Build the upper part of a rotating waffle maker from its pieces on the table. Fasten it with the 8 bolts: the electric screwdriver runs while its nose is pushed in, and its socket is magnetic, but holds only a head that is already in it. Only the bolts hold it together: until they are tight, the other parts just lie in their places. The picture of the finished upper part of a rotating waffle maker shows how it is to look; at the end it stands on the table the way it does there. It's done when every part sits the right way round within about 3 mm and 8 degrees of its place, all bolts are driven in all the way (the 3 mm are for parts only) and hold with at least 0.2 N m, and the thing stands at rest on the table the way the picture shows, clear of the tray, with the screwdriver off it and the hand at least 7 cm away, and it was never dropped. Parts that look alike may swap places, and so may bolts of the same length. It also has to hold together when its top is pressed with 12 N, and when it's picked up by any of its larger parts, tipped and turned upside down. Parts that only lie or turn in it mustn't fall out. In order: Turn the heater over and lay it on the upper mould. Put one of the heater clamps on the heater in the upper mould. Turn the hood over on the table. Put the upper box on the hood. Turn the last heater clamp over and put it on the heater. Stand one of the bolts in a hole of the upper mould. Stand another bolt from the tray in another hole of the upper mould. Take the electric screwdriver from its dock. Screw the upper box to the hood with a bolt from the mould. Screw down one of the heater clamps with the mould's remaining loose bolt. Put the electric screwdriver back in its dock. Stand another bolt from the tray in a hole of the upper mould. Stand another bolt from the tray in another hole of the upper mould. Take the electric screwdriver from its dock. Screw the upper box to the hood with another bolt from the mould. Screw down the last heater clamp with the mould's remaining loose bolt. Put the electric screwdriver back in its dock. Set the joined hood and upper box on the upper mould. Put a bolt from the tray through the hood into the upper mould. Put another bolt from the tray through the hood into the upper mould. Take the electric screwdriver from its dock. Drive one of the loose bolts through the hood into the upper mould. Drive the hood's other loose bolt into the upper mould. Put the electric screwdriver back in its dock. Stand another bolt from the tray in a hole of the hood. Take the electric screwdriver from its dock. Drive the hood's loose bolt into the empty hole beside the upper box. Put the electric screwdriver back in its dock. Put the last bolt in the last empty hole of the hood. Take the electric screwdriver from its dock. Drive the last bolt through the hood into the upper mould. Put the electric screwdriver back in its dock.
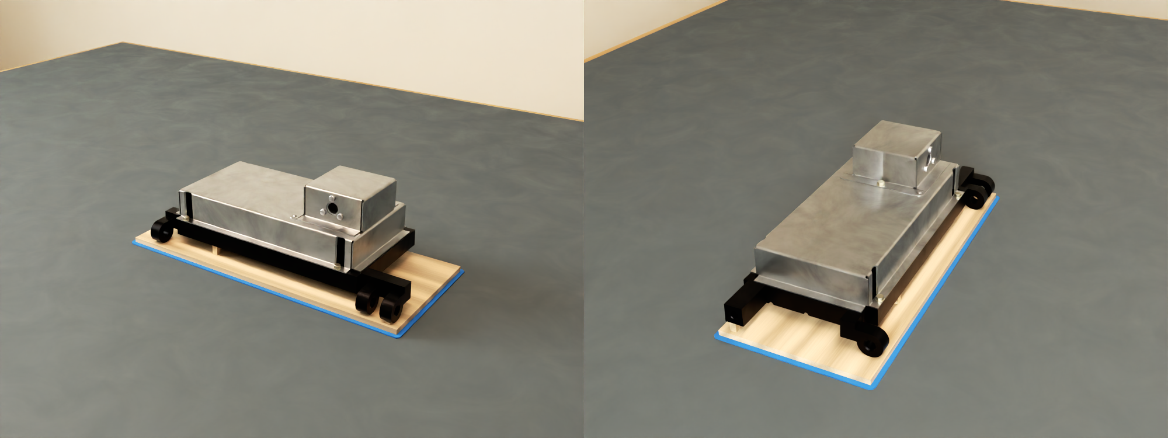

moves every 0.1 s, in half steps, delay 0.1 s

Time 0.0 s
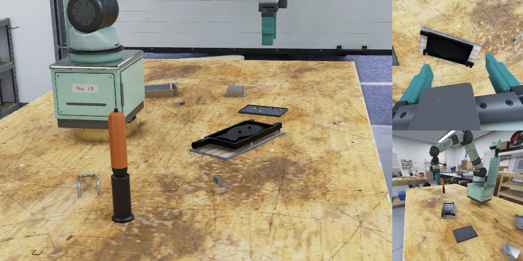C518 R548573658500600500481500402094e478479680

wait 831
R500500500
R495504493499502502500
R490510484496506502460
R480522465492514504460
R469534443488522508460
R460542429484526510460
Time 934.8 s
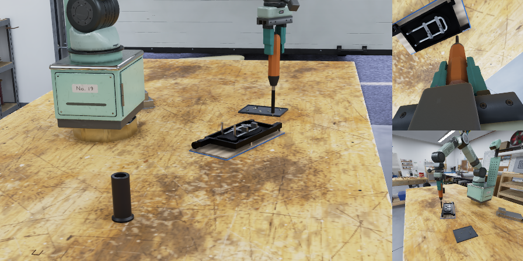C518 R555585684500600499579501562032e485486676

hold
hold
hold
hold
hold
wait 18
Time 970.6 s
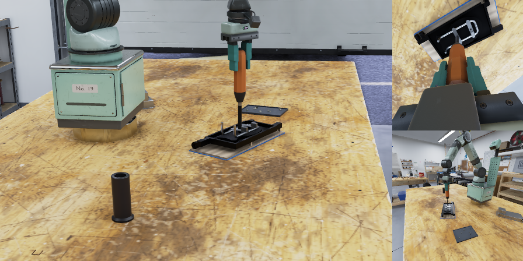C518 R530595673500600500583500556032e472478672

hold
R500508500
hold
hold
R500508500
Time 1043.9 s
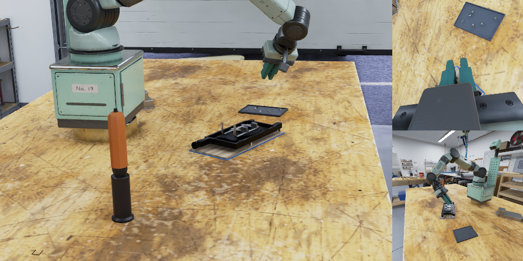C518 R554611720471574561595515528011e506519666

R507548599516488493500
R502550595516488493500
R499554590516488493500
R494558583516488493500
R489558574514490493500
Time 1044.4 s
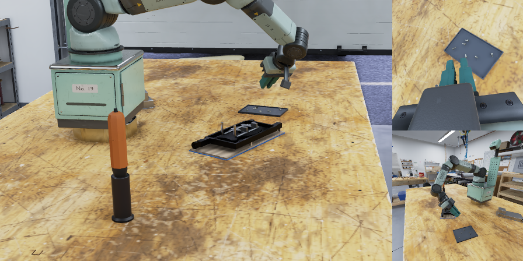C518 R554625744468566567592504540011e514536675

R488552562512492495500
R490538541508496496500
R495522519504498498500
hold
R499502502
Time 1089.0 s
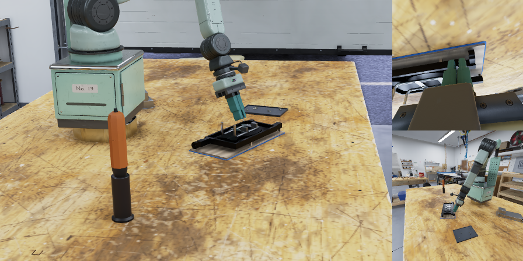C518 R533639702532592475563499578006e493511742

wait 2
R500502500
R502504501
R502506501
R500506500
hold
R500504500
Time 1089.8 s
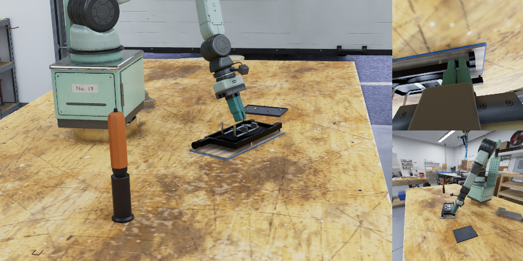C518 R533640702532592475563499578006e494512743

R500506500
hold
hold
hold
hold
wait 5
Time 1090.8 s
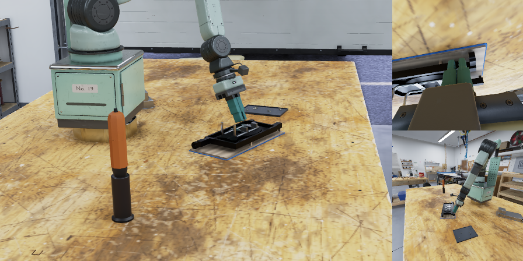C518 R533641702532591475563499578006e494512743

R499502502
hold
hold
hold
hold
hold
hold
R501502498
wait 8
R500500500
hold
hold
hold
hold
hold
hold
R500500500500500500508
hold
hold
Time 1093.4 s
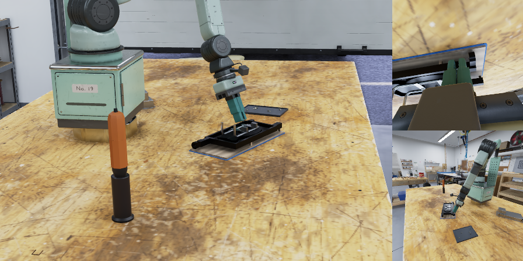C518 R533641702532592475563499578012e494512743

hold
hold
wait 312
R499496502
R497492503
R499484507504504498500
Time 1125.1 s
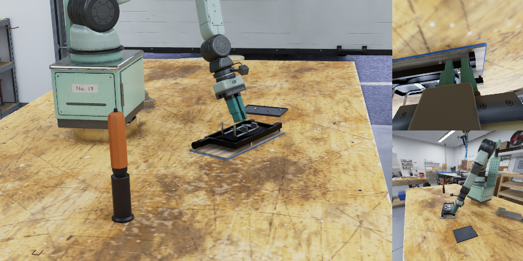C518 R533640702532592475563499578014e494511743

R500476513509510495500
R500474518516516493503
R501474524522522492500
R504478529528526492500
R506480534529526493494
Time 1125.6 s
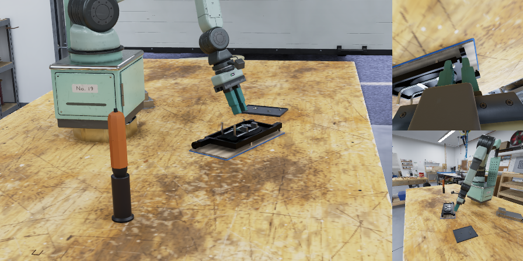C518 R533634708534593485574484566017e492502735

R506482536529526493500
R508484538529526493500
R507486539529528493505
R507488539529526496500
R508490540531526497500
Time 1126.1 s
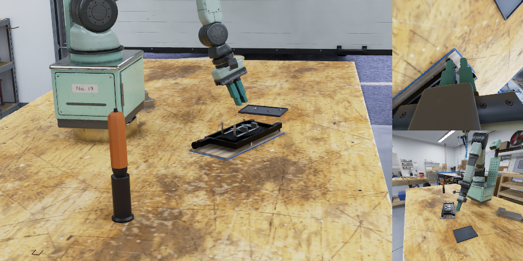C518 R535629718539592502586464536011e493496724

R508492538530526499500
R507492539530526499500
R505492541530526499500
R507494539530526499500
R507496539530526501500
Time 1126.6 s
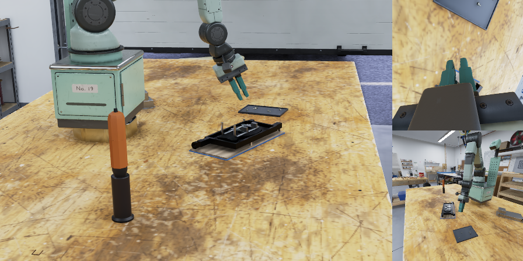C518 R537627728542590515590457507011e495495713

R508496540532524503500
R507498542532524503500
R507500539532524503500
R508500540532524505500
R508500540532524505500
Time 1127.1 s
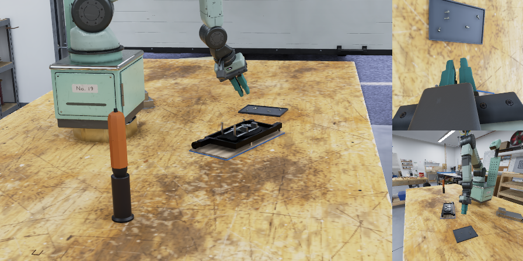C518 R539627738544584530589462475011e500499702

R507504542532524505500
R505506541531522507500
R507506539532522508500
R508508540534522510500e528548448
R507510539534520510500
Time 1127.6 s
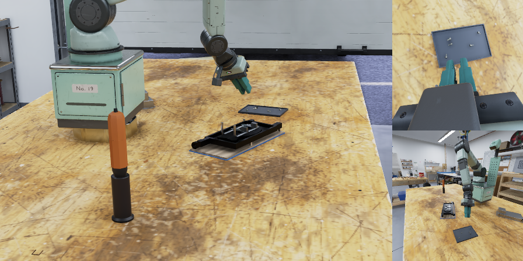C518 R541628749547577543583479448011e506508692

R506512536531520510500
R505516532528518510500
R504516527524514509500
R503514515516508506500
R501508508509504502500
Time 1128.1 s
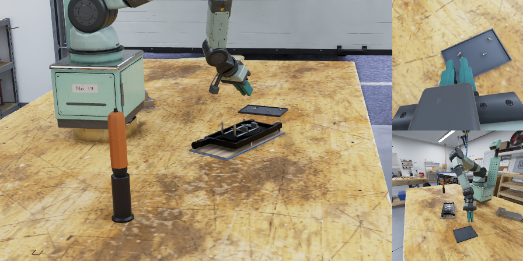C518 R542632756548569553575499434011e511521683

R500504503
hold
R500500500500500500500
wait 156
R500508500
R500516500
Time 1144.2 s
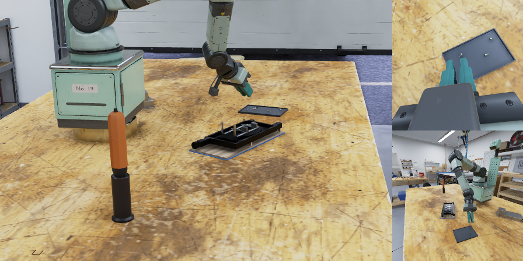C518 R543632757549569554575500433011e512523682

R498528499
R500534500
R501536498
R501532498
R501522498
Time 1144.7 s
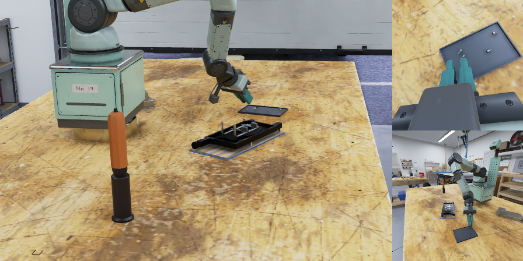C518 R543640757549569554575500433011e514531683

R500514500
hold
hold
hold
hold
hold
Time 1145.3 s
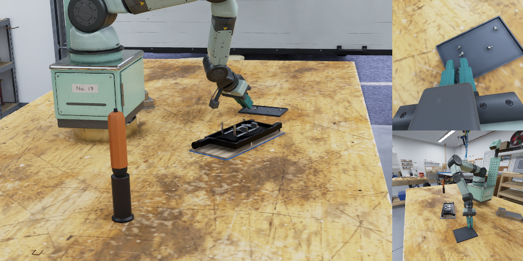C518 R543643757549569554575500433011e515532683

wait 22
R500502500500502500500
R500504500500504500500
R500506500500504500500
R500506500
R500506500
R500508500
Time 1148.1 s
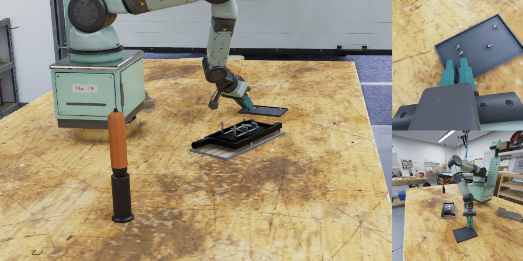C518 R543644756550569553573500432011e515534684

hold
R498504499
hold
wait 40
R502498501
hold
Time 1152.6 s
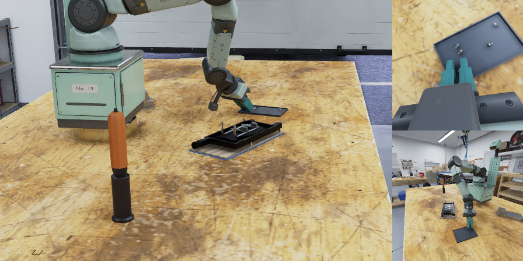C518 R543645756550569553573500432011e515534683

hold
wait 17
R500500500500500500497
R500500500500500500506
hold
R500500500500500500497
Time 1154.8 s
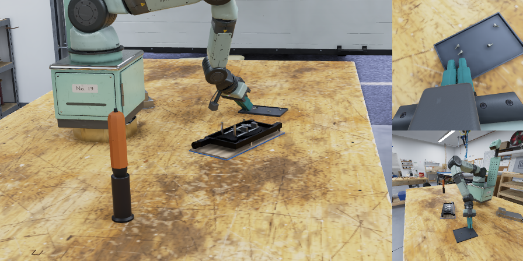C518 R543645756550569553573500432007e515534684

hold
hold
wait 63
R500496500
R501490498502500501500
R502480494501502506500
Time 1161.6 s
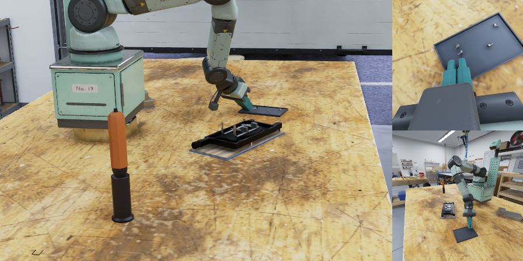C518 R543644756550569553573500432006e515533683

R503472487502506510500
R505468475503510518500
R505468465507514526500
R509470458506516531500
R511474455506518534500
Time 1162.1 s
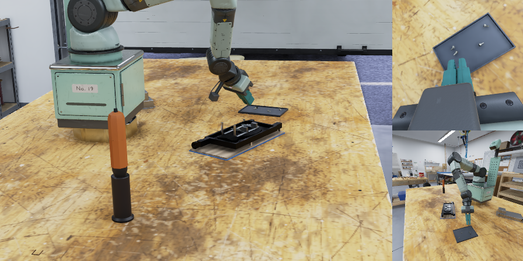C518 R544637751543574552566513426006e511523676

R511480452506520534500
R509484451505520532500
R509486448502520533500
R508488450502520533500
R509488448502520533500
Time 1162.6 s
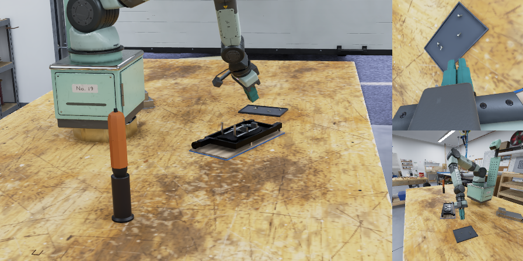C518 R546632736527583548542535416006e505516669

R510490446502522533500
R512492448499522533500
R512494448497522532500
R512496448497522532500
R512498448496522530500
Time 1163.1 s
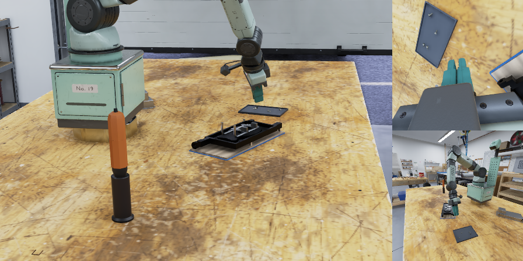C518 R549630723513589545516543411006e503511670

R512498450496522530500
R511498449496524530500
R510500446494524529500
R512500448491522529500
R512500448491522529500
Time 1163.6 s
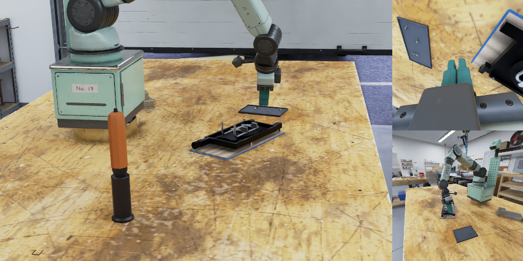C518 R552629708495592540483538409006e505512674

R512502448491524529500
R512504445491524529500
R509508448490522528500
R510508446487522528500
R512510448487524528500
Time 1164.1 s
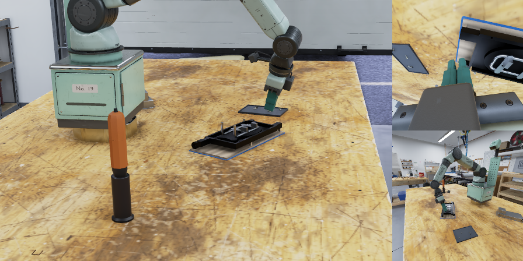C518 R554630696480591535458525413006e509519677

R511514449487524528500
R508518452487522525500
R507524459488518521500
R506528471490512515500
R504528483494508511500
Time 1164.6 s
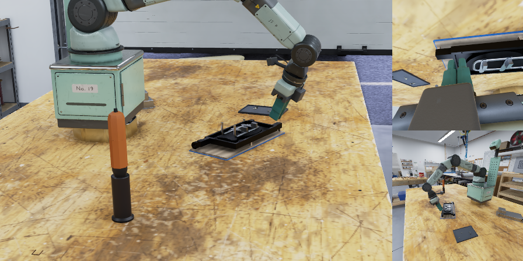C518 R557636683465589530438502422006e514533677

R502522494
hold
R501504498
hold
hold
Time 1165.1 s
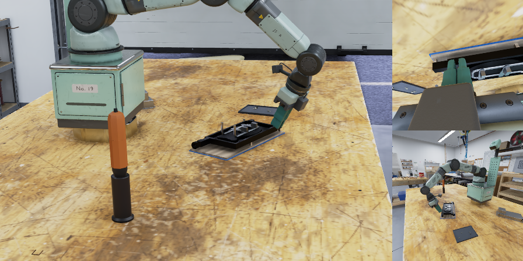C518 R557639682464588530437500423006e515537677

hold
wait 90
R499502502499500502500
R497504503
hold
hold
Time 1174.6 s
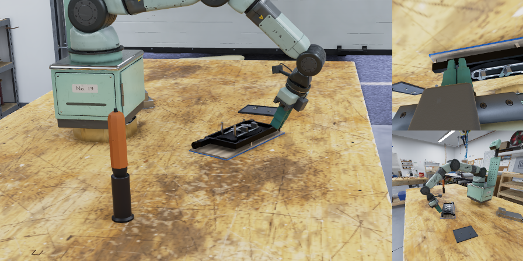C518 R557639682464588529437500423006e515537678

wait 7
R500502500
R500504500
R500506500
R500506500
R500506500
R500504500
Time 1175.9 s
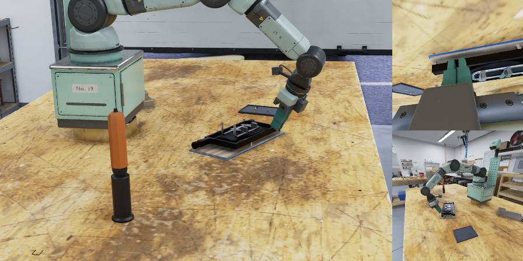C518 R557640682464588529437500423006e515539678

R500506500
hold
R500500500
hold
hold
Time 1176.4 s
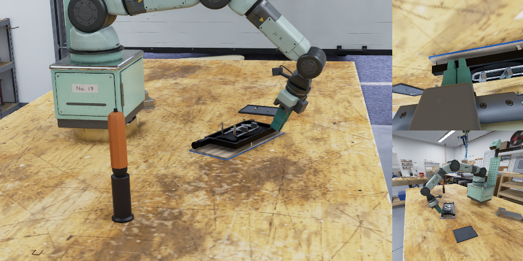C518 R557640682463588530437500423006e515539678

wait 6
R498502499
hold
hold
R498502499
hold
hold
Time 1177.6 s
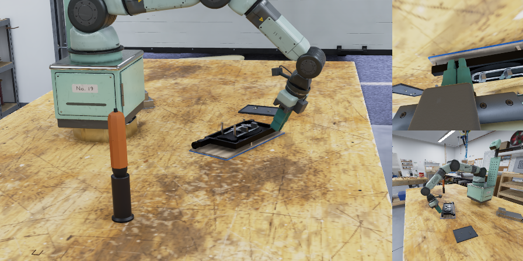C518 R557640682464588530437500423006e515539677

hold
hold
hold
R500500500
hold
hold
hold
hold
hold
R500500500500500500508
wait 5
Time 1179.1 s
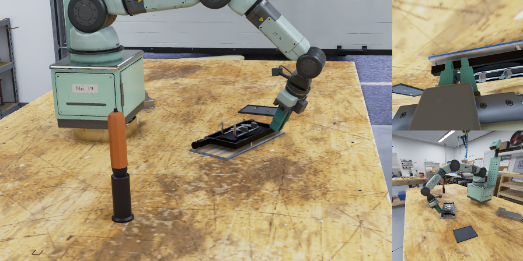C518 R557640682464588529437500423014e515539678

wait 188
R501496498
R501492496
R500476490498502499500
R494458482496506499500
R486438470493510499540
R475426461492512501540
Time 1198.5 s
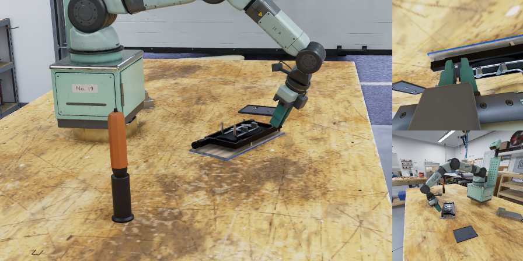C518 R555632678465589528434498425014e513530676

R468418451490514500540
R460420444488516498540
R456426438488516498526
R449430432488516498500
R446436430490516500500
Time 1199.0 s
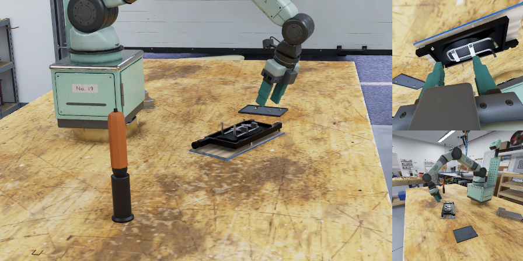C518 R545612664470592524424492436056e503508673

R445444429490516500500
R444450426491516498500
R443454425491516498500
R443454422490518497500
R443458425490518497500
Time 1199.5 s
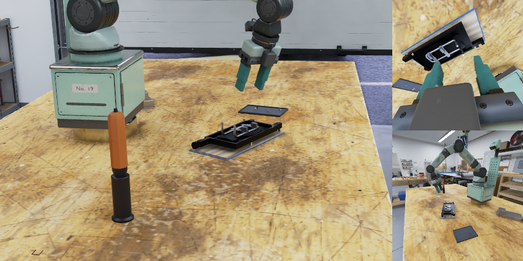C518 R530599644476595520415489449056e490493669

R441460420491516498500
R442464419491516498500
R441466418491516498500
R438468415491518498500
R439472416491518498500
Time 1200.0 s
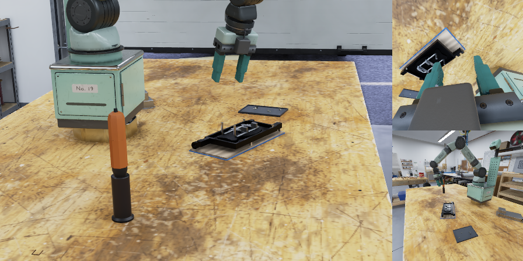C518 R515590625481597516408488462056e480486663

R439476414490518497500
R441480418491516495500
R441478420493516496500
R440478419493518496500
R441480415493518496500
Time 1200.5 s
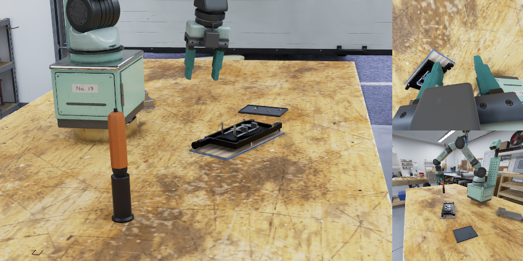C518 R499584604486598512403489478056e472484657

R439484414491518495500
R438488418491518495500
R435490418494518495500
R435492415494516495500
R435496415494518495500
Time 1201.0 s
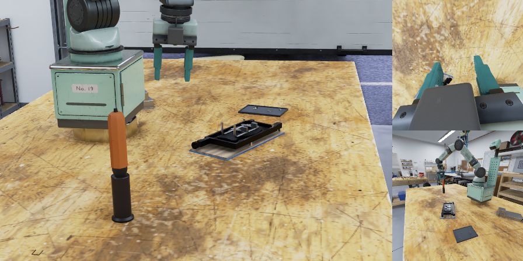C518 R483580582492599507400492495056e465486647

R436498414494518495500
R441502418494518495500
R440502419492518494500
R440508425494516495500
R448518434494514495500
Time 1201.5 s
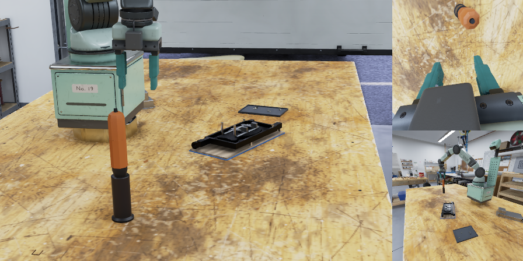C518 R466580560498600502401497512056e457494633

R461524450495510496500
R477522468497506497500
R491514485
R497506495
hold
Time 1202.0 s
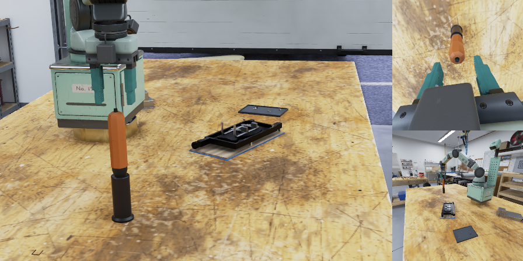C518 R458585551500600500402500518056e454499628

R500500500
hold
R500500500500502500500
hold
R500500500500500500500
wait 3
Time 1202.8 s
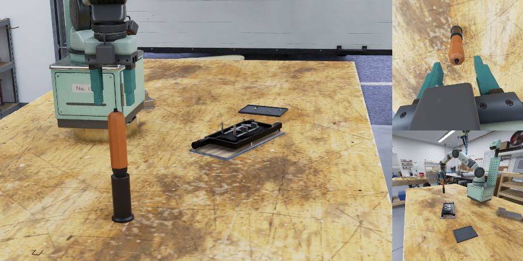C518 R458585550500600500402500519056e454499628

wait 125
R500504500
R500510500
R500520500
R500532497501500498500
R500542497
R500550500
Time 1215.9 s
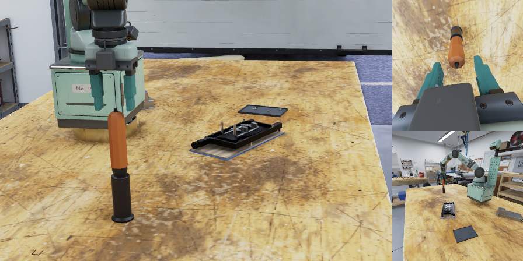C518 R458591550501600501402501519056e454502625

R502550501
R502548501
R502540501
R500526500
R500514500
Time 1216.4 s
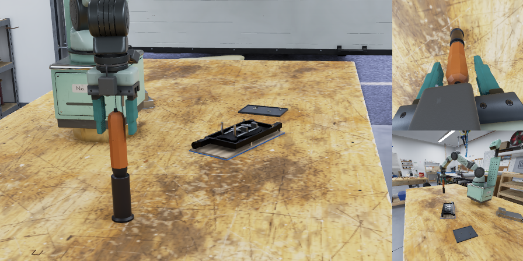C518 R459602550501600501402501519056e455507623

hold
hold
R500500500500500500460
R500500500500500500460
R500500500500500500460
R500500500500500500460
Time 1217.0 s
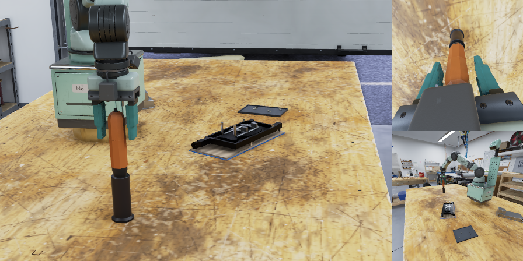C518 R459603550501600500402501519037e455507623

R500500500500500500463
hold
hold
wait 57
R500492500
R500482500
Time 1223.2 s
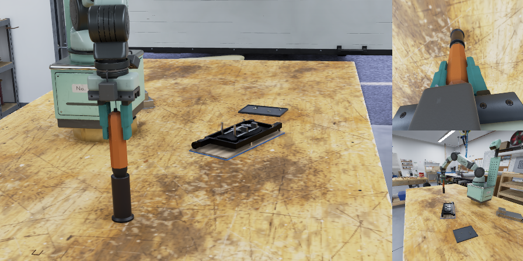C518 R459602551501600500402501519032e455507623

R500462500
R503440500
R503430500
R501426498
R501430498
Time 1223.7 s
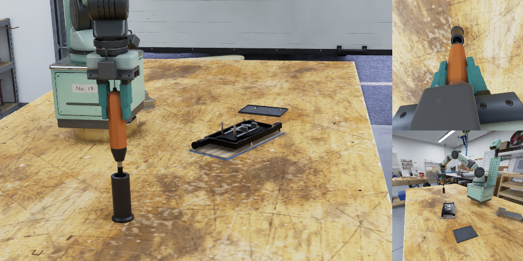C518 R459589551501600501402501519032e454501626

R501424498
R512432505500496500500
R527438512500492500500
R550450528500486500500
R567464542500480500500
